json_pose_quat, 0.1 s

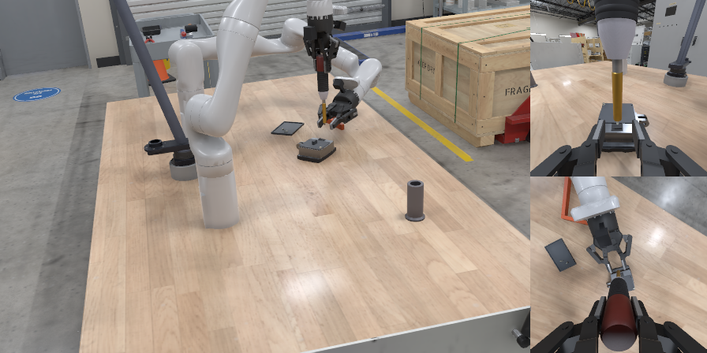R 444 29 274, 0 -1 -100, 47 -88 0, 33. L 458 45 81, -70 -67 -25, -70 72 0, 37. Camera -45 -1741 753, 14 90 -41, 98 -20 -9
{"right": {"position": [0.444, 0.029, 0.274], "rotation": [0.002, 0.970, 0.243, -0.001], "gripper": 0.033}, "left": {"position": [0.458, 0.045, 0.081], "rotation": [0.569, 0.296, -0.732, 0.230], "gripper": 0.037}}

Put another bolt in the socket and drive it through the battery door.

{"right": {"position": [0.444, 0.029, 0.275], "gripper": 0.024}, "left": {"position": [0.456, 0.040, 0.072], "rotation": [0.550, 0.299, -0.747, 0.224], "gripper": 0.066}}
